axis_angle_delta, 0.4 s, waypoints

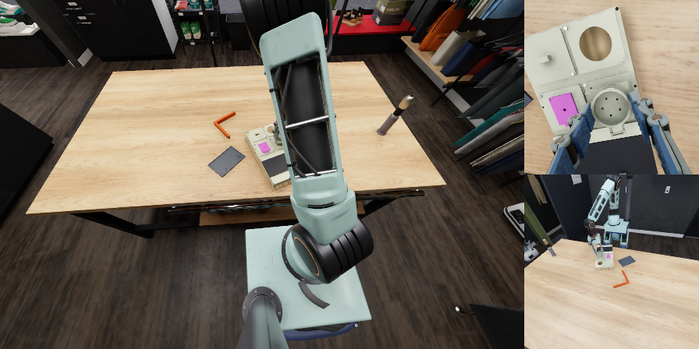R 512 -8 859, -4 10 -99, 32 -94 -11, 50. Base. Camera -13 129 1427, 50 -5 -87, -9 -100 0

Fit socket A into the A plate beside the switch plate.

position: -0.1 0.3 -0.1; rotation: -0.97 -0.24 0.01 3.8; gripper: 4.2
base: 0.0 0.0 0.0
